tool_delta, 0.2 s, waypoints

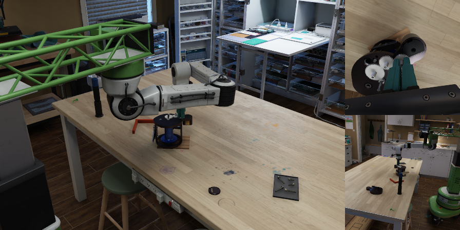R 24 752 1520, 0 100 0, 94 0 -33, 7. Base. Camera 896, -1 44 90, 100 2 0

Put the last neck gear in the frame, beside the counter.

R500500502500500500509 B500500500
